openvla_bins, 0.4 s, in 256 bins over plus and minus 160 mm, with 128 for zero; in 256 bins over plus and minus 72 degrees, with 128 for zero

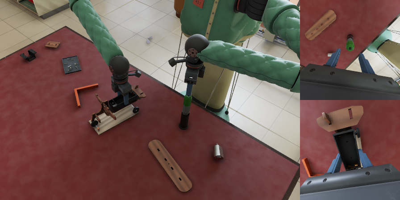R -133 -8 1288, 0 67 74, 59 60 -54, 50. L 169 -53 1104, 0 67 74, 27 -71 65, 57. Camera 1057, 0 -67 -74

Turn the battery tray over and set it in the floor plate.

128 131 131 128 127 129 91 128 128 128 128 128 128 132
